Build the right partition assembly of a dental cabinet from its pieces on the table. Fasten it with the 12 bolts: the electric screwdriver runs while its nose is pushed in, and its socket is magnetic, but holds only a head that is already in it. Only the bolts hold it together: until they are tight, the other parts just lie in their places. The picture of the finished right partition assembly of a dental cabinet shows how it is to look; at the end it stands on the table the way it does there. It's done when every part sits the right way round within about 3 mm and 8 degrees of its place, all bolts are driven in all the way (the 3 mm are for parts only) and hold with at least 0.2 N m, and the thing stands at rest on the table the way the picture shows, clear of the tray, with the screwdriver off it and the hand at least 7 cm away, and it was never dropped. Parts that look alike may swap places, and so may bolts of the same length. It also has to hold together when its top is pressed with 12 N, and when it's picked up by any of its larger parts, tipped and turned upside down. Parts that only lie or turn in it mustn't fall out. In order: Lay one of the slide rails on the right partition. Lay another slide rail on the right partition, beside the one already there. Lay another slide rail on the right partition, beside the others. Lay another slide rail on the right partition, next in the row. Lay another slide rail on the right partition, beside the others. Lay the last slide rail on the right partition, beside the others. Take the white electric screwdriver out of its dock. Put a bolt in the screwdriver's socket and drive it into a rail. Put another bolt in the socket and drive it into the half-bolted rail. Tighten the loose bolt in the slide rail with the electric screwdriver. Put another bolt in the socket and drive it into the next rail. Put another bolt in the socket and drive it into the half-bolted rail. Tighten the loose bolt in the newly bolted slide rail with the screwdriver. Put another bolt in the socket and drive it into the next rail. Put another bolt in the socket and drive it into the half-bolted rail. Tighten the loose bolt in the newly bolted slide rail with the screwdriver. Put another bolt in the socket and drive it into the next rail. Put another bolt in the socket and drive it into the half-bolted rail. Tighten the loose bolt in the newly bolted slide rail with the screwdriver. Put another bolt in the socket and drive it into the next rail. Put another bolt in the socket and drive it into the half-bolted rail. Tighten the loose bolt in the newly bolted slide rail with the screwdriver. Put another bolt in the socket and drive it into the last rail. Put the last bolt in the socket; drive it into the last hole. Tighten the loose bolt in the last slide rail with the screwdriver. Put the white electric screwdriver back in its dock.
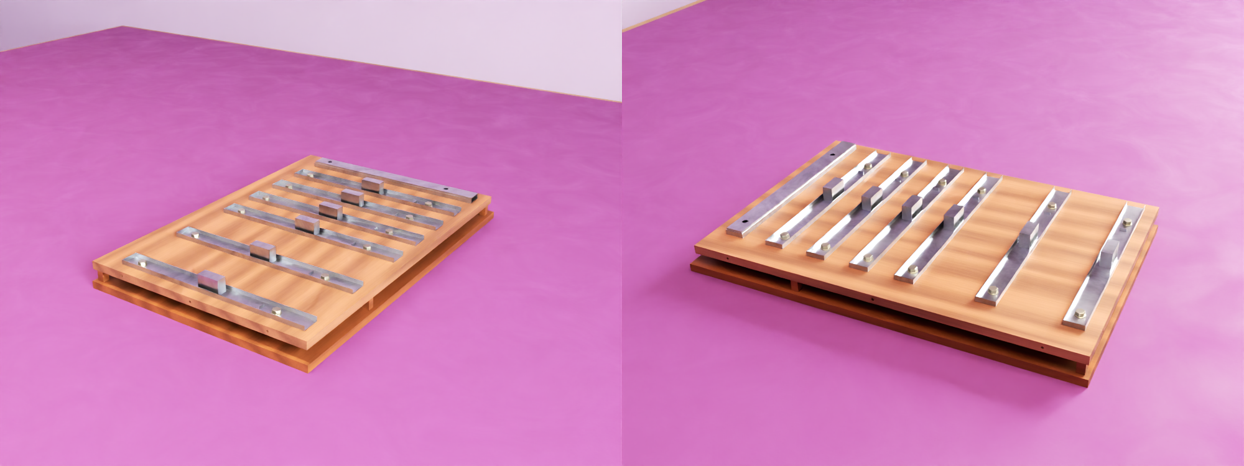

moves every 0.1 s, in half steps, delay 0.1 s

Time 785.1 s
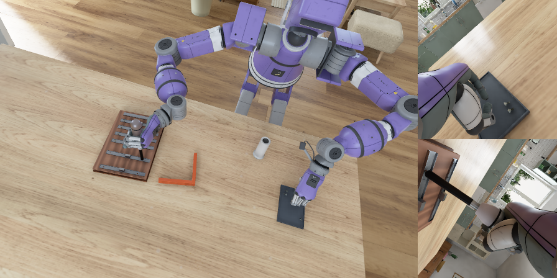C554 R455688377401506487513505401000t535564602i520538568m506537567r491533562e485678481 L611722349498600495547505588001t518465606i518441608m506457574r490460566e690650398

R500508500
Ri501508489
hold
hold
hold
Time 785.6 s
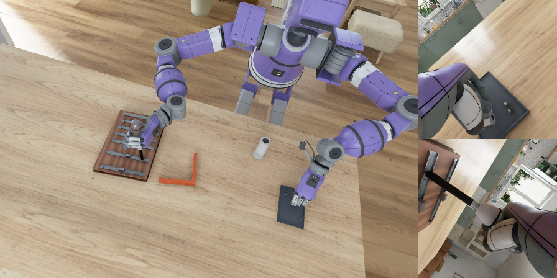C554 R455689377401506487513505401000t535564602i520538568m506537567r490533562e485678481 L611722349498600495547505588001t518465606i518441608m506457574r490460566e690650398

hold
hold
hold
hold
